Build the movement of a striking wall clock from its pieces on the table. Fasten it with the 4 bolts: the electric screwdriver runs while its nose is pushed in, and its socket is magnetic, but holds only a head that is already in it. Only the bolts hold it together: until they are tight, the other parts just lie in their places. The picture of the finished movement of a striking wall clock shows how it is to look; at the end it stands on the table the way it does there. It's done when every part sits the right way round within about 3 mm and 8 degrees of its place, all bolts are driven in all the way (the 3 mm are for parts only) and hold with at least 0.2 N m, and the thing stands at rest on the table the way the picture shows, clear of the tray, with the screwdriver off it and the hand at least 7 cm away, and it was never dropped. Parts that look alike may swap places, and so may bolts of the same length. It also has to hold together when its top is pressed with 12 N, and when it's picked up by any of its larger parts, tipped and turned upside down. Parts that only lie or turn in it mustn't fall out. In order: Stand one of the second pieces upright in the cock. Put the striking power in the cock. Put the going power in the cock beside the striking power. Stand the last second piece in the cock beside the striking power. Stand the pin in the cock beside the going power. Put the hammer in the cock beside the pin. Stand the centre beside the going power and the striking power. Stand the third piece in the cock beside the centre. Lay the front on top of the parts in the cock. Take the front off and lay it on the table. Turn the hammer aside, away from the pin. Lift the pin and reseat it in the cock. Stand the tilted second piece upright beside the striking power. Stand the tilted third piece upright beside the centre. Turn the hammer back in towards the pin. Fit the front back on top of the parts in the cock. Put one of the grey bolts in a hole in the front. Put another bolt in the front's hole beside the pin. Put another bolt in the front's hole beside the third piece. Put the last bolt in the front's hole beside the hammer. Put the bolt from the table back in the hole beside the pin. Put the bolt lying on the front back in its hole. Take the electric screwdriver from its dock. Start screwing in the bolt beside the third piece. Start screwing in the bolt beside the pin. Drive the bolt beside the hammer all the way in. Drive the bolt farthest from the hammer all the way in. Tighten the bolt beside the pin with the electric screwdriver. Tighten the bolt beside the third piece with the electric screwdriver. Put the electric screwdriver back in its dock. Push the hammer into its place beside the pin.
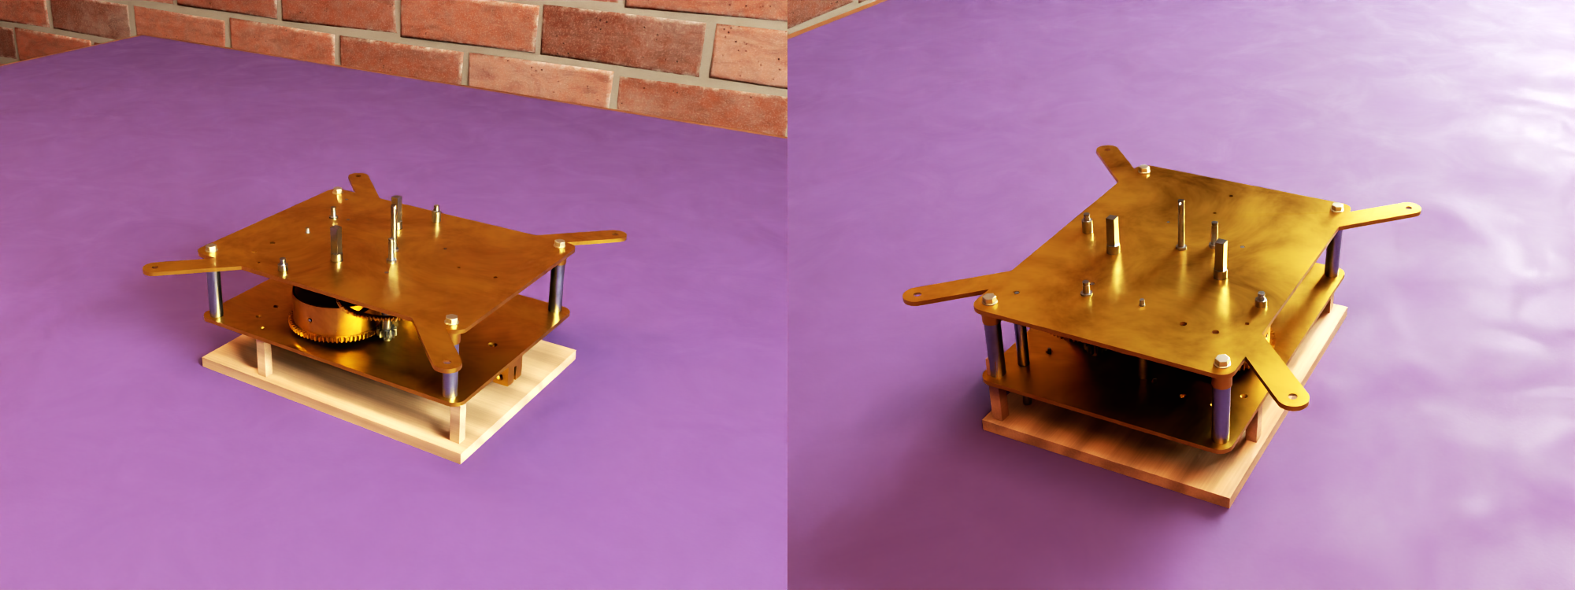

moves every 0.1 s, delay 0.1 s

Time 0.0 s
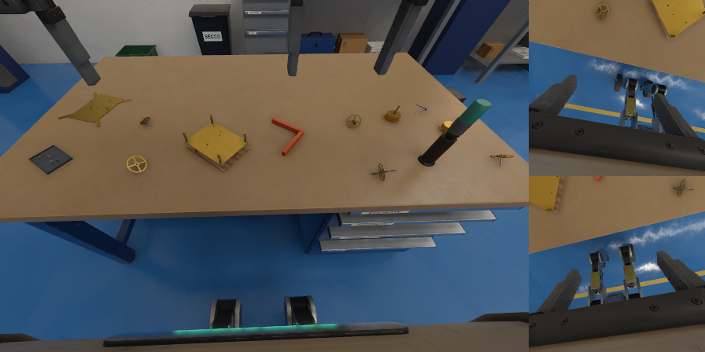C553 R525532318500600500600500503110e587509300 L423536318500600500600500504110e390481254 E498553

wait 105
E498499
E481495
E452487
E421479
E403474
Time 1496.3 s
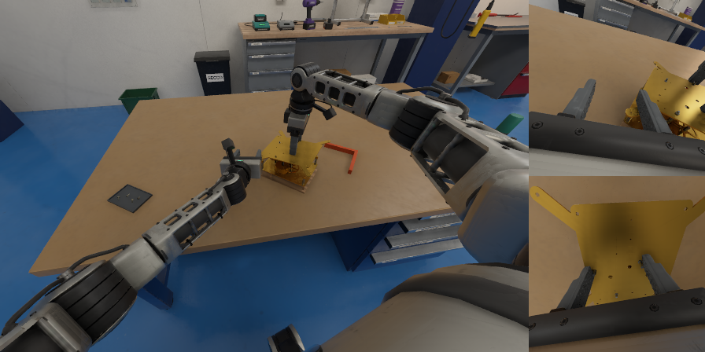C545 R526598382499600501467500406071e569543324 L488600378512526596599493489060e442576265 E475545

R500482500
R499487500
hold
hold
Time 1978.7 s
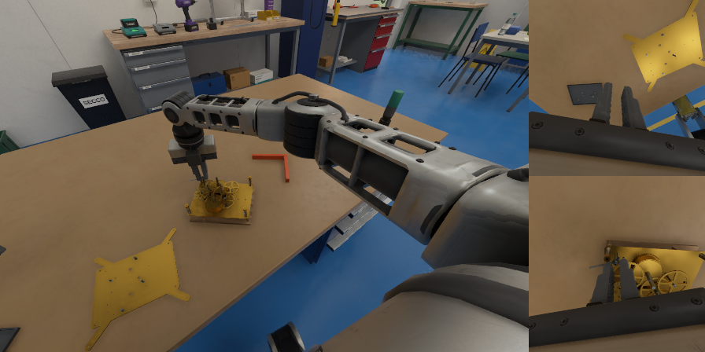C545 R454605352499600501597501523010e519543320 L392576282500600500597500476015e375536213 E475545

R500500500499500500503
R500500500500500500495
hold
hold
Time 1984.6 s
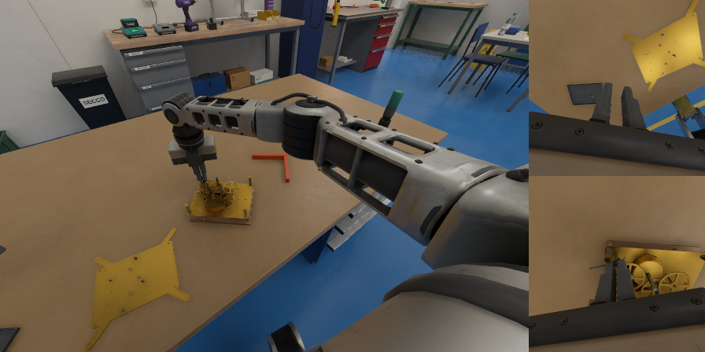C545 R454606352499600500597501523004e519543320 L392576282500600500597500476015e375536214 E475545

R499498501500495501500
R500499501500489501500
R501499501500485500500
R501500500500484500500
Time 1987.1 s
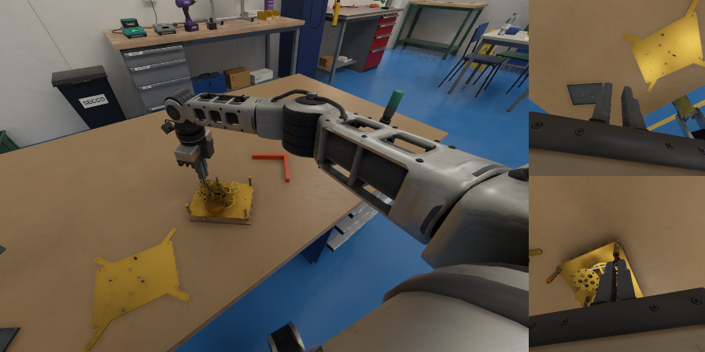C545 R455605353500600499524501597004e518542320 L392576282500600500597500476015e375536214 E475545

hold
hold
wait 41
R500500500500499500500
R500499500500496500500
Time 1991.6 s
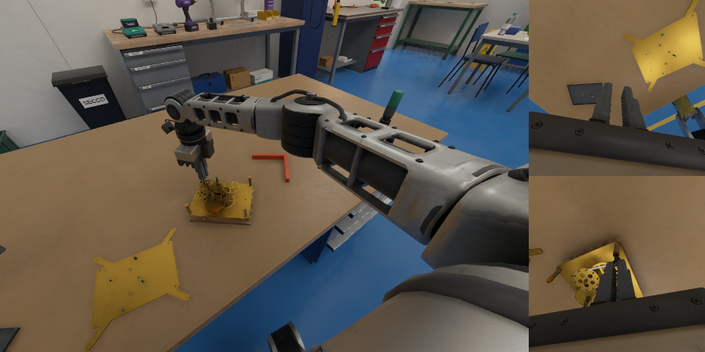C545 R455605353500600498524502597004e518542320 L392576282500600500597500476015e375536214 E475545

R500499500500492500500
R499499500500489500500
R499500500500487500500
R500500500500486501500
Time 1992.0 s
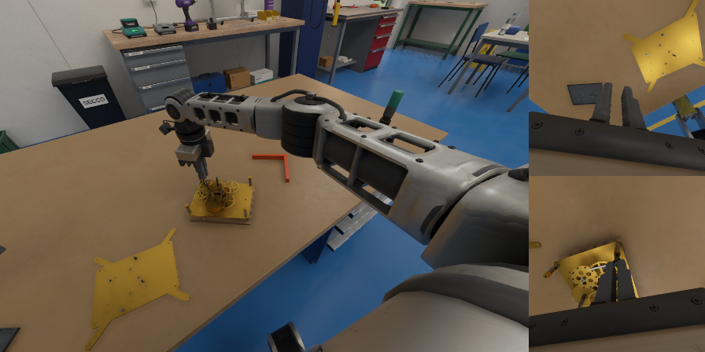C545 R455604353500600498513502599004e518542320 L392576282500600500597500476015e375536214 E475545

R500500501500486501500
R499499501500487500500
R499499501500488500500
R499500501501489500500
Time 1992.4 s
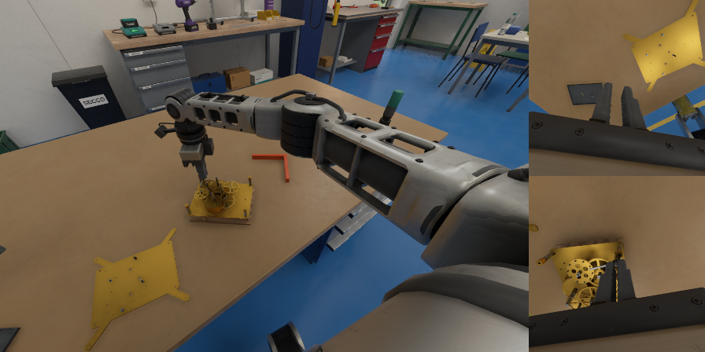C545 R455604353500600498493502600004e517542319 L392576282500600500597500476015e375536214 E475545

R499500501501492500500
R499500500500496500500
hold
hold
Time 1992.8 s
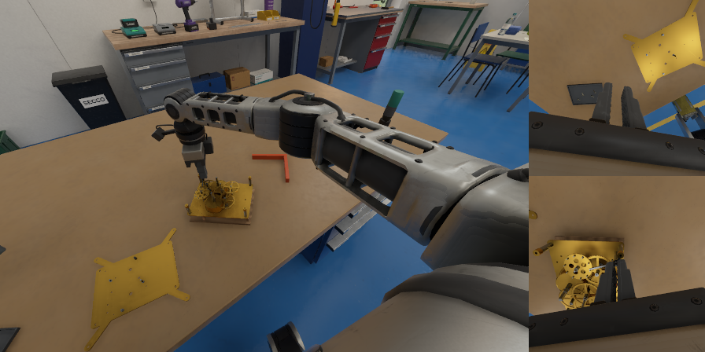C545 R455604353500600498480502598004e517542319 L392576282500600500597500476015e375536214 E475545

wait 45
R500502500500501500500
hold
R500503500
R500503500
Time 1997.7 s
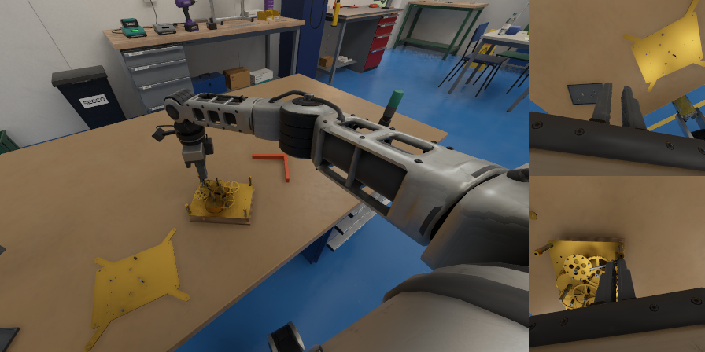C545 R455605353500600498481502598004e517542319 L392576282500600500597500476015e375536214 E475545

hold
R500501500
hold
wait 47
R500500500500500500515
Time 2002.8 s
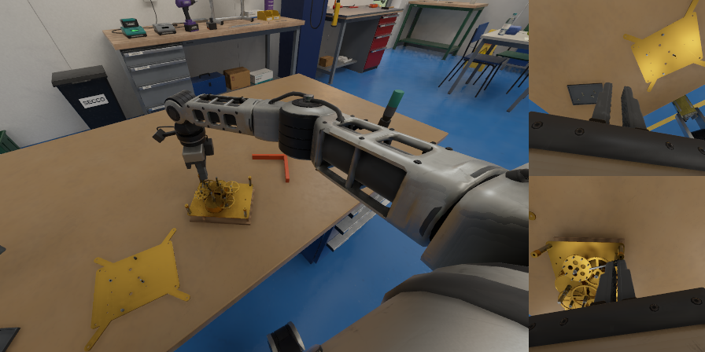C545 R455605353500600498481502598004e517542319 L392576282500600500597500476015e375536214 E475545

R500500499500500500508
hold
R501500500
hold
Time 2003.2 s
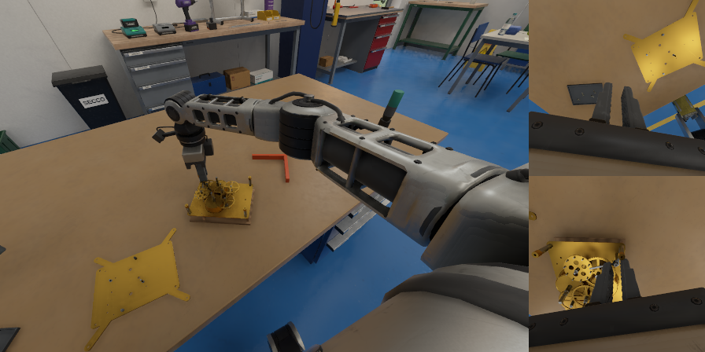C545 R455605353500600498481502598012e517542319 L392576282500600500597500476015e375536214 E475545

hold
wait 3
R499494501
R499487501
R499481500
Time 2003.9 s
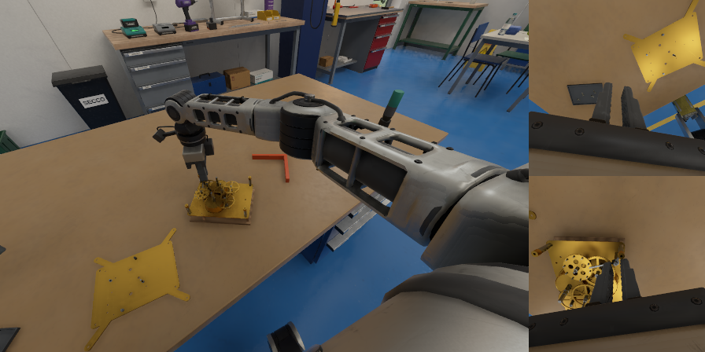C545 R455605353500600498481502598012e517542319 L392576282500600500597500476015e375536213 E475545

R500478500
R500475500e503485503
R501473500
R501480500
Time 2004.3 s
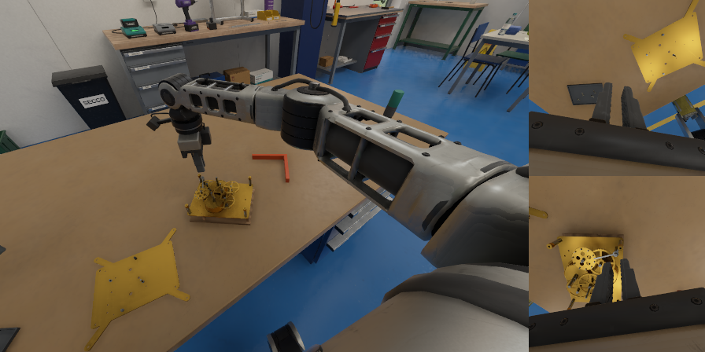C545 R455595353500600499481501598012e518537320 L392576282500600500597500476015e375536213 E475545

R500492499
hold
hold
hold
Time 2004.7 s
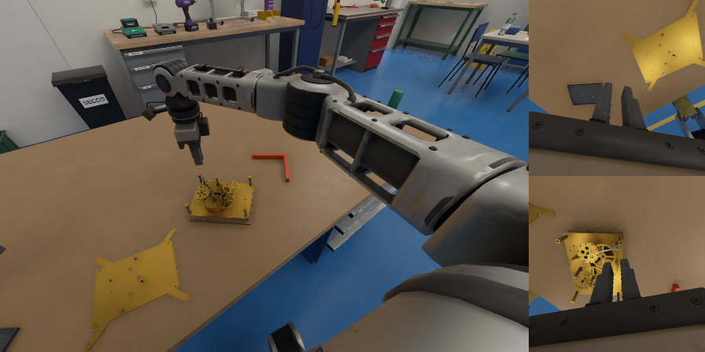C545 R455590353500600498481502598012e519534321 L392576282500600500597500476015e375536214 E475545

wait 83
R499500500 L499500499 B500500505
R493500498500499500500 L496500494500498500500 B500500518
R481500493500496500500 L491500484500496500500 B500500536
R471499488500494500500 L487500476500494499500 B500500551
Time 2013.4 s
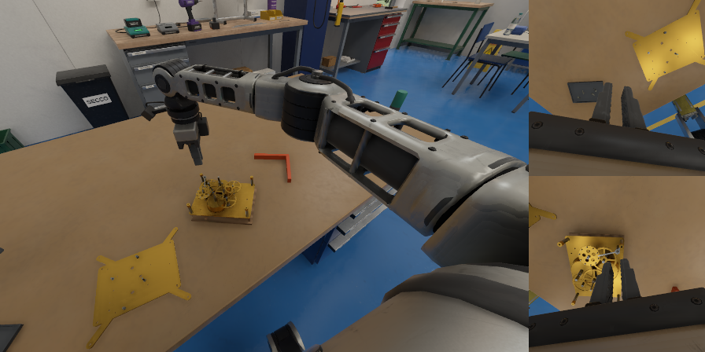C545 R454590353500600498481502598012e517534320 L391576281499600500597501477015e375536212 E475545

R471499486500494500500 L487500474500494499500 B500500559
R479500490500495500500 L491500480500495500500 B500500558
R491500496501498500500 B500500550
R505500503501501500500 L503500505500501500500 B500500536
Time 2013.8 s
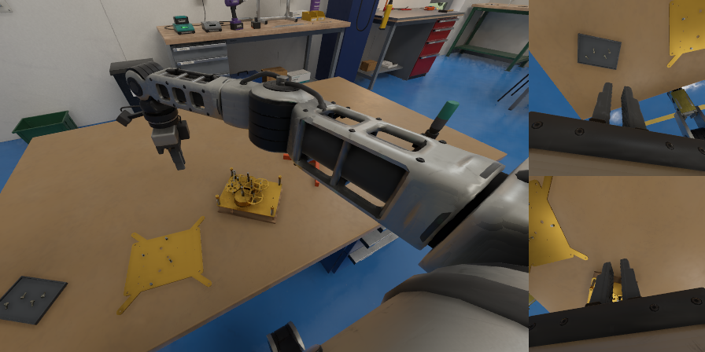C545 R443590348500600498472502596012e504534312 L386576271500600500599500485015e375535202 E475545

R520500510500504500500 L509500518500504500500 B500500517
R529501514500506501500 L513500526500506500500
R529501513500507501500e534500520 L513500525499506500500
R520500507 L509500516499504501500
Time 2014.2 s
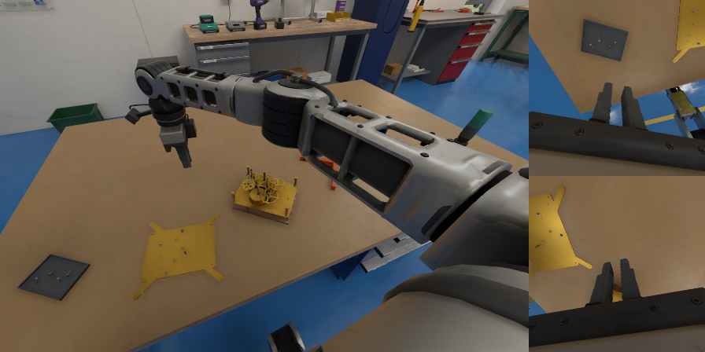C545 R449590351500600499477501597012e513535318 L389576277500600500598500480015e375536208 E475545

R509499503500502500500 L503500507500502501500
L501500502501501500500
hold
hold
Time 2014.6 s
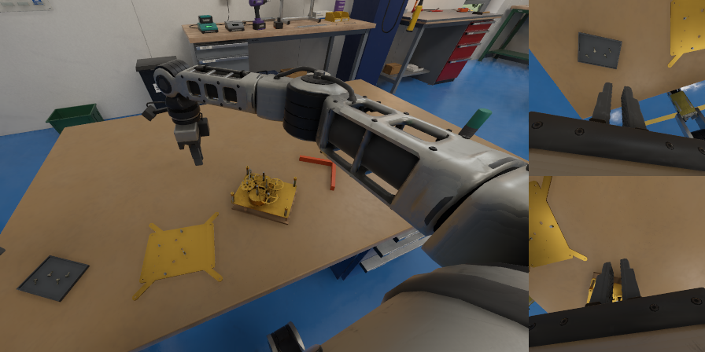C545 R455590353500600499482501598012e519534321 L392576282500600500597500476015e375537213 E475545

R501500500 L500500501
hold
R500500500 L500500500
hold
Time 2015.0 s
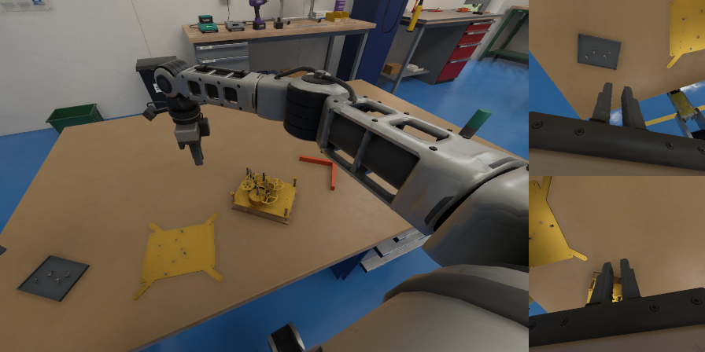C545 R455590353500600499482501598012e519535321 L392576282500600500597500476015e375537213 E475545

R499501494500499500512
R497505482500497500500
R495509469500496500528
R494512459500494500500
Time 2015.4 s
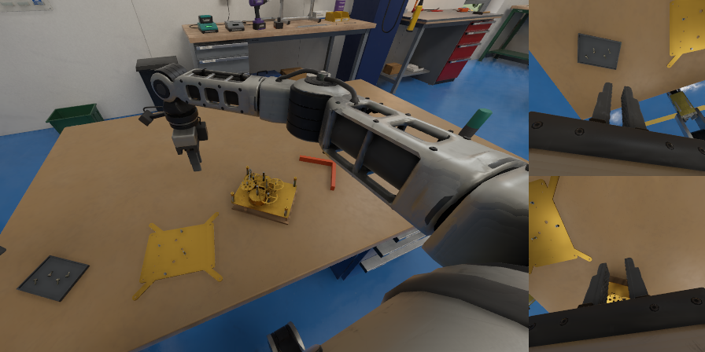C545 R454592348500600499479501598038e520535322 L392576282500600500597500476015e375537213 E475545

R493514455501494500518
R494515455501494500500
R495515453500493500517e499508499
R493516452500493500500
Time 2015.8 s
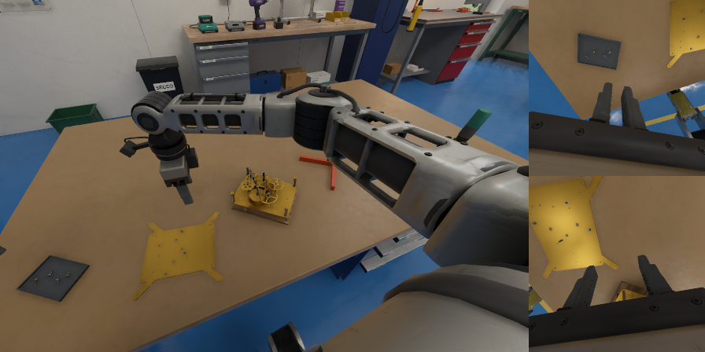C545 R451598329500600500470500595074e523540322 L392576282500600500597500476015e375537213 E475545

R492515454499494500511
R493512462499495499500
R496507474500496500500
R498504486
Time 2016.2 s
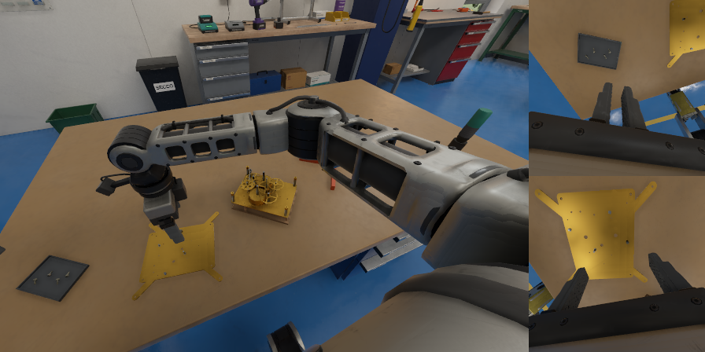C545 R448603310500600500462500592088e520543320 L392576282500600500597500476015e375537213 E475545

hold
hold
hold
hold
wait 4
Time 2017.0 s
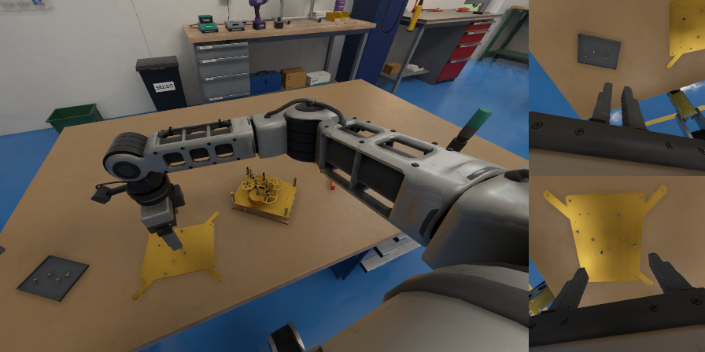C545 R448604308500600500461500592088e519544320 L392576282500600500597500476015e375537213 E475545

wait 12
R500504500
R498515500
R497526500
R498530499
R499527500e497510495
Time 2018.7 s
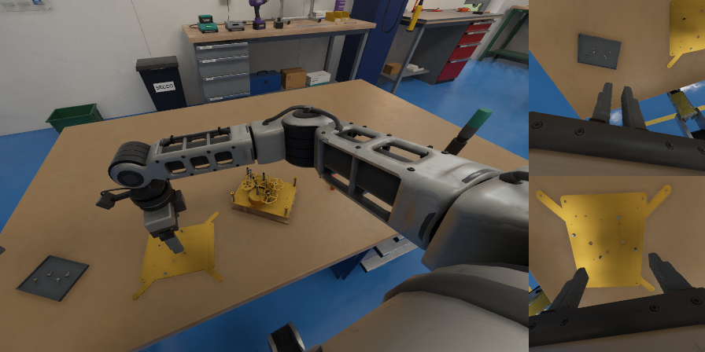C545 R447610309500600500461500592088e518547319 L392576282500600500597500476015e375537213 E475545

R500520501
R500513500
R499509500
R499507501
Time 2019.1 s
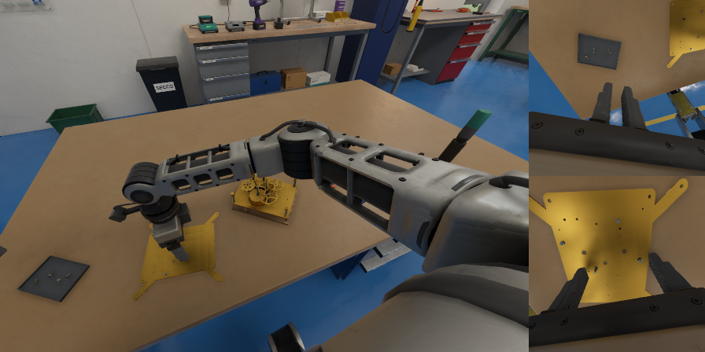C545 R447620308500600500461500592088e518552317 L392577282500600500597500476015e375537213 E475545

R501506500
R501505500
hold
R501504500500500499460
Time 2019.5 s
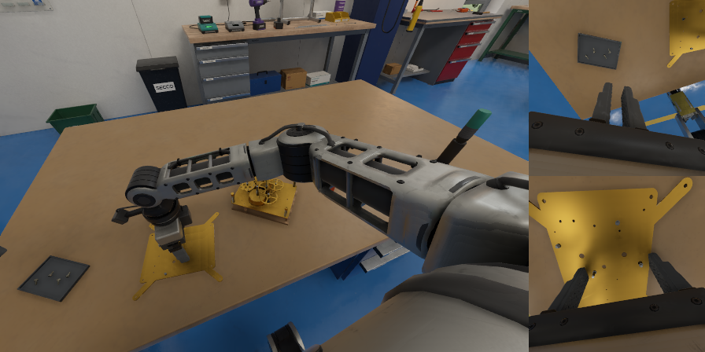C545 R447622309500600500461500592088e517553316 L392577282500600500597500476015e375537213 E475545

R501504500500500499460
R501504500500500500460
R501504500500500500490
R501504500500500500490
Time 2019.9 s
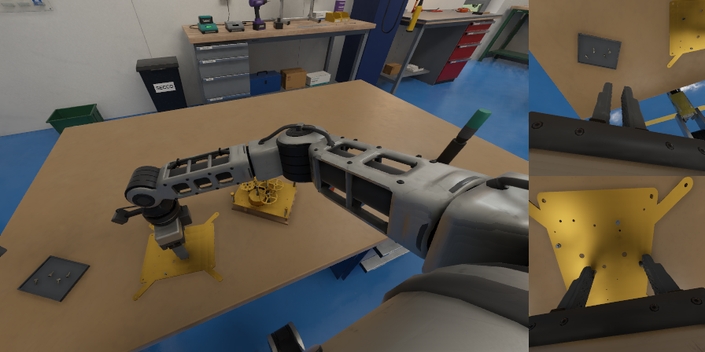C545 R447622309500600500461500592071e517553316 L392577282500600500597500476015e375537213 E475545

R501504500500500500490
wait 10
R501502500
R500499499
R500495499
R501490500
R500483501
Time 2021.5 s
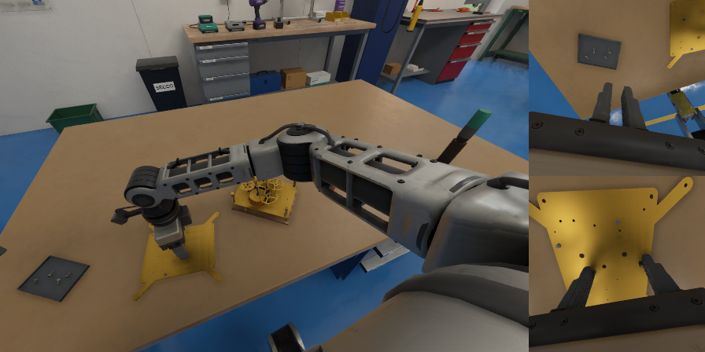C545 R447621308500600500461500592071e518553316 L392577282500600500597500476015e375537213 E475545

R499475500
R499471499
R500473499
R500479500
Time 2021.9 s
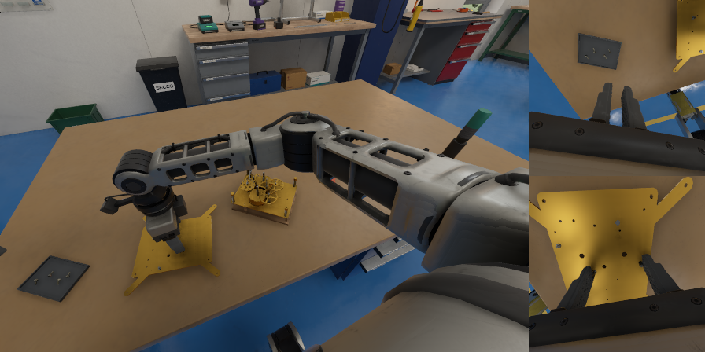C545 R447611308500600500461500592071e518548318 L392577282500600500597500476015e375537213 E475545

R500489500
hold
hold
hold
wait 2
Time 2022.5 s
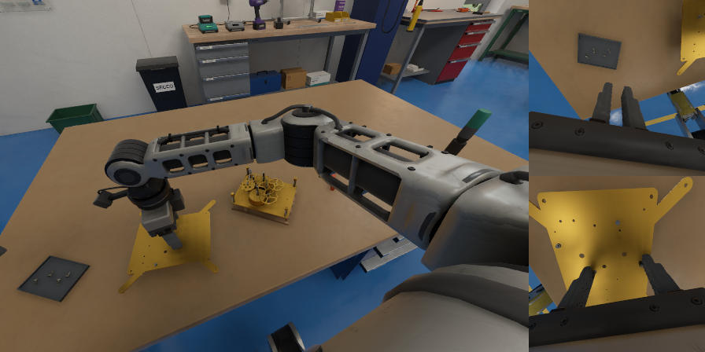C545 R447607308500600500461500592071e518546319 L392577282500600500597500476015e375537213 E475545

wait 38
R502496504 L505500501501501500503
R508488515499503500500 L518501506503503499500
R514480528499507500500e516487510 L533502511505505498505
R519475537500509500500 L543503514507507498500
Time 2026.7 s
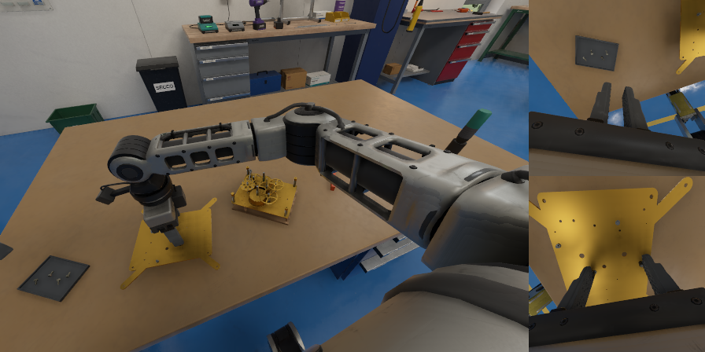C545 R449605311500600500462500593071e520545320 L395577283500600502597500474018e376537214 E475545

R523473541500509500500 L548503515508508498505
R526474541500510500500 L550504517509508498500
R529477539500511500500 L550504519509508498505
R533481536500511500500 L549503519509508499500
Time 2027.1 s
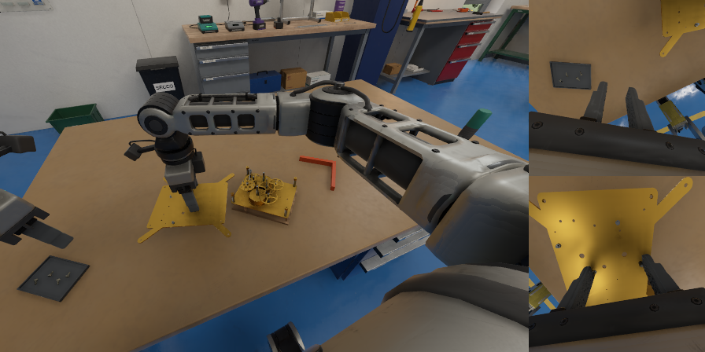C545 R457596326500600500474500596071e530539325 L412578289503599512594501465028e377541222 E475545

R539485531500511500500e535490507 L548502518509508499504
R545490525500511500500 L548502516509508499500e512506528
R548493520499511500500 L547502514509508499505
R551499513499510500500 L548502515510508499500
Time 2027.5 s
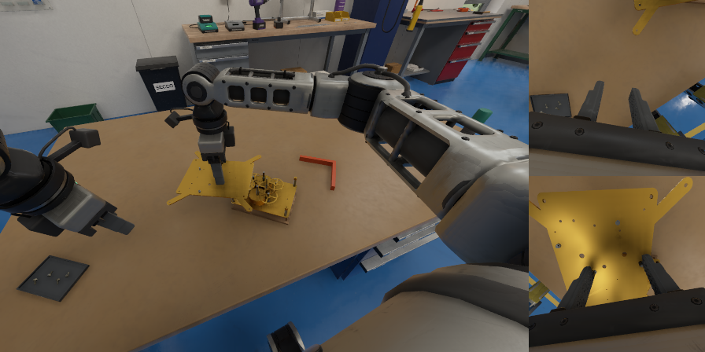C545 R475588342500600500493500600071e546535327 L436580298507596526588506453037e382544235 E475545

R551505509500509499500 L548504517509508500505
R548506509500509499500 L549504518509508500500
R540508508499508500500 L550504518510508500505
R524514505 L550504516510507501500
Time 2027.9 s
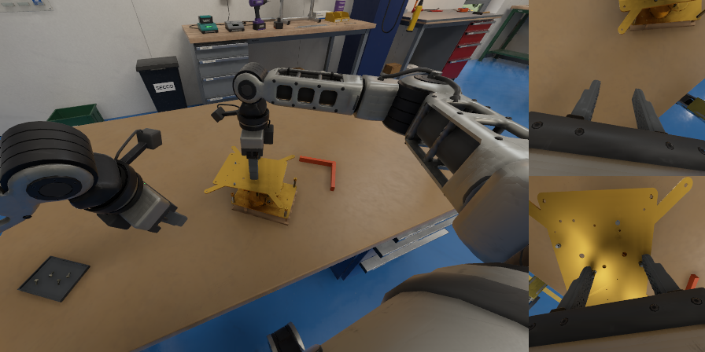C545 R497590347500600500507500600071e565536326 L458582305511592538582513444047e391549249 E475545

R510516502500502500500 L549503515510507501505
R503510500 L548501515510507501500e531502528
L545500515509507501503
L540500514508506501500
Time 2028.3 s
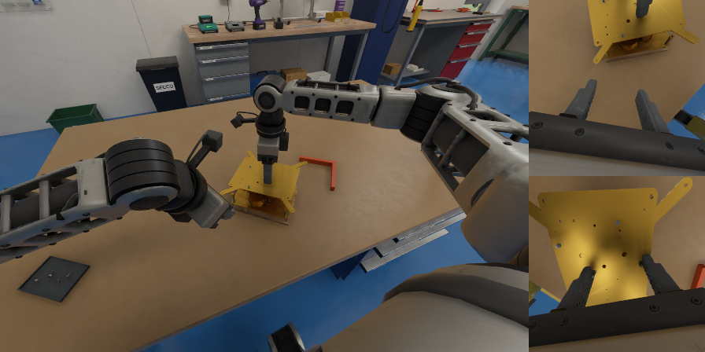C545 R504596349500600499512501599071e571539324 L479583312515586549575523438057e405551262 E475545

L530501510506504500500
L515501505503502500500
L504500501501501500500
hold
